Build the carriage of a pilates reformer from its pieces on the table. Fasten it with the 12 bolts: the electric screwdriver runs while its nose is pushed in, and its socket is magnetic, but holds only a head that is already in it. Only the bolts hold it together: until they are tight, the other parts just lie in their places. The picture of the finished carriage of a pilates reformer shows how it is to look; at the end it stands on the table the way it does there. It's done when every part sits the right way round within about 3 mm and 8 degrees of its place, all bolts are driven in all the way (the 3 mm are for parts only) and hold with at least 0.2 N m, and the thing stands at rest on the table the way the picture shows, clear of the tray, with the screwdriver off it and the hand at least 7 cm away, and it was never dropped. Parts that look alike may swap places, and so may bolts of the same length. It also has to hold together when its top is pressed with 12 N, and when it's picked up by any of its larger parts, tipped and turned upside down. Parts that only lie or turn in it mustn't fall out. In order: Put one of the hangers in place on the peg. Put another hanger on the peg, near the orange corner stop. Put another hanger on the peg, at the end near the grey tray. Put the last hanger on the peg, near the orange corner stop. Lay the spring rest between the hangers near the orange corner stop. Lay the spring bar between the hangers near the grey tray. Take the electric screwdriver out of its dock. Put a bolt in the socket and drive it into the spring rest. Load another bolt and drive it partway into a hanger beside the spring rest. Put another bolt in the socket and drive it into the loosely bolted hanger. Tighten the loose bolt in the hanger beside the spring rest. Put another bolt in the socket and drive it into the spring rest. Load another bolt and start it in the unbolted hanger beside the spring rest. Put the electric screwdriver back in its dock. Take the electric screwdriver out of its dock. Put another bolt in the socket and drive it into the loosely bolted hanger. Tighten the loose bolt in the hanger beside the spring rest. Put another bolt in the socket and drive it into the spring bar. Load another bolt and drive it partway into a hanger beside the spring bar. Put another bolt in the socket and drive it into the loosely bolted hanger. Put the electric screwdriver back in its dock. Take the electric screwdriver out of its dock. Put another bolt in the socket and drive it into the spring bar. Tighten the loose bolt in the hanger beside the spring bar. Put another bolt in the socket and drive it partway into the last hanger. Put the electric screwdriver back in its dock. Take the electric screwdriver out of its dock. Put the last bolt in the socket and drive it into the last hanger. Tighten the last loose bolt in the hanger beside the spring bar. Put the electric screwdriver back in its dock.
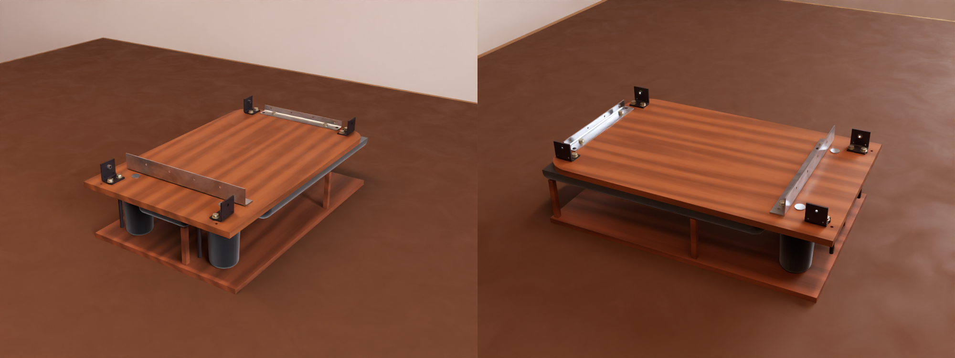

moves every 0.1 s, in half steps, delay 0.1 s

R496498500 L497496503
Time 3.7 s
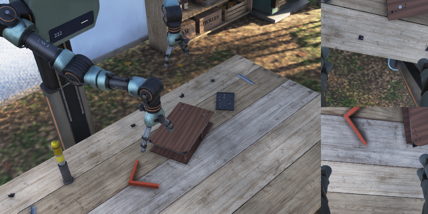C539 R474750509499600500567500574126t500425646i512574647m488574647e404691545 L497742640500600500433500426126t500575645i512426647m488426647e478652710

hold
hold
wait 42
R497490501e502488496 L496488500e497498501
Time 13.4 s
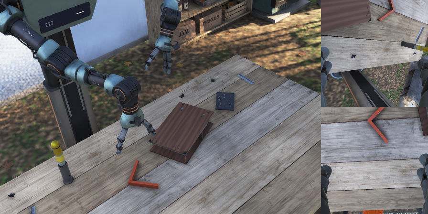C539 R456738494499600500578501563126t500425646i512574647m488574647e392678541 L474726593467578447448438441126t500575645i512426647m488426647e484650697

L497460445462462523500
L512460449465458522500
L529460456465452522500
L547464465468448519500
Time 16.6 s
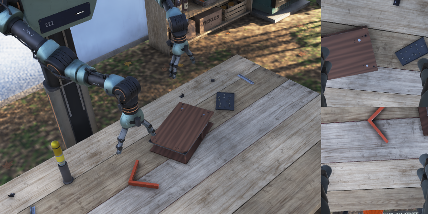C539 R456738494499600500578501563126t500425646i512574647m488574647e392678541 L505745623504600499570498571126t500575645i512426647m488426647e475671696

L493494501500498504500
L496496500499498502500
hold
hold
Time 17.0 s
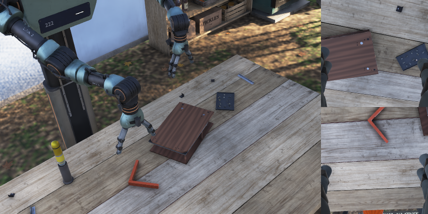C539 R456738494499600500578501563126t500425646i512574647m488574647e392678541 L503745623500600500567500574126t500575645i512426647m488426647e475670696

hold
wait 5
L496498505500494500500t500492500i500508500m500508500
L496502509500482500500t500488500i500512500m500512500
L496508516500468500500t500489500i500511500m500511500
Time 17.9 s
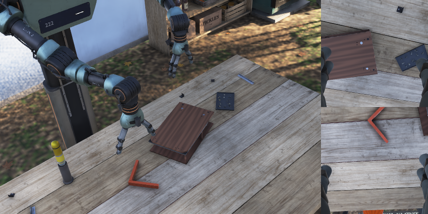C539 R456738494499600500578501563126t500425646i512574647m488574647e392678541 L503745623500600500562500578116t500568646i512434647m488434647e476669696

L493514521501452498500t500492500i500511500m500511500
L495520524501442498500t500493500i500511500m500511500
L496522526500438500500t500494500i500511500m500511500
L496524526500436500500t500494500i500511500m500511500
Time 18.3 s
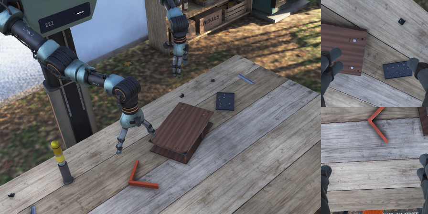C539 R456738494499600500578501563126t500425646i512574647m488574647e392678541 L503750628500600500526500597093t500558646i512447647m488447647e476665698

L496524526500434500500t500494500i500511500m500511500
L496522526500434500500t500493500i500511500m500511500
L497522529500436500500t500492500i500511500m500511500
L497522527500436500500t500491500i500505500m500505500
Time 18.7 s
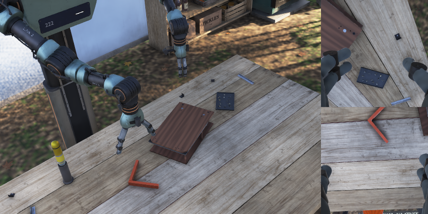C539 R456738494499600500578501563126t500425646i512574647m488574647e392678541 L503756634500600500477500597072t500550646i512461647m488461647e475663700

L496524526500436500500t500491500i500505500m500505500
L495526528500436500500t500491500i500504500m500504500
L496524526501436498500t500490500
L496524526501434498500t500495499i500506499m500506499
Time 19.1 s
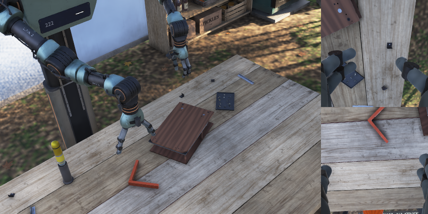C539 R456738494499600500578501563126t500425646i512574647m488574647e392678541 L503762640500600500433500575055t500538646i512466647m488466647e473664702

L496526526500436500500t500486496i500513497m500513497
L495526528500436500500t500498500i500500499m500500499
L495526528500434500500i500496501m500496501
L495526528500434500500
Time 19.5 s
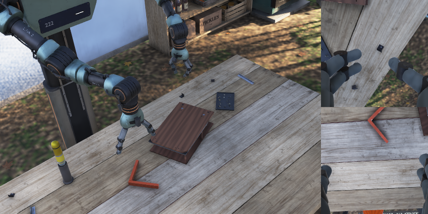C539 R456738494499600500578501563126t500425646i512574647m488574647e392678541 L502768646500600500406500534045t500532645i512470646m488470646e470666703

L496526526500436500500t500502500
L496526526501436498500
L496528526501436498500
L496530526500438500500
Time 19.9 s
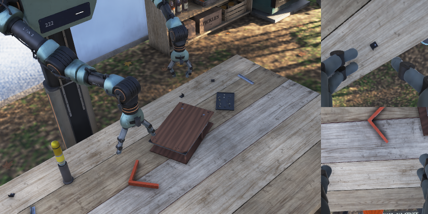C539 R456738494499600500578501563126t500425646i512574647m488574647e392678541 L502774651500600500401500485050t500534645i512467647m488467647e466669704

L496530526500438500500
L495526522501446498500
L497520514501462498500
L496514509500476500500
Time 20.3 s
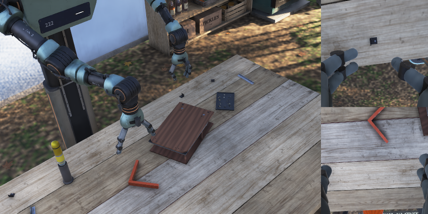C539 R456738494499600500578501563126t500425646i512574647m488574647e392678541 L502781656500600500415500448050t500534645i512467647m488467647e462674704

L498504506500490500500
hold
hold
hold
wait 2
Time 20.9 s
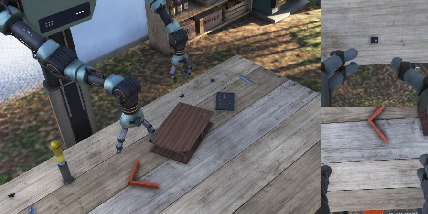C539 R456738494499600500578501563126t500425646i512574647m488574647e392678541 L502782657500600500417500444050t500534645i512467647m488467647e461674704

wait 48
L496500498t500498500i500503500m500503500
L494512498t500489500i500511500m500511500
L491528496500498500500t500488500i500512500m500512500
L489540495499496497500t500488500i500511500m500511500
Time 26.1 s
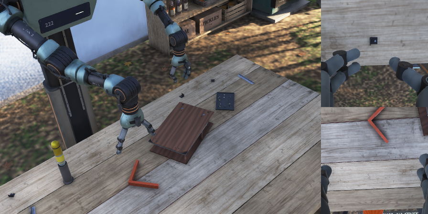C539 R456738494499600500578501563126t500425646i512574647m488574647e392678541 L501785656500600500417499444033t500526645i512475647m488475647e458678702

L488544493499496497500t500497499i500503499m500503499
L486546492t500497499i500504499m500504499
L488546493500496500500t500497499i500503499m500503499
L488546493
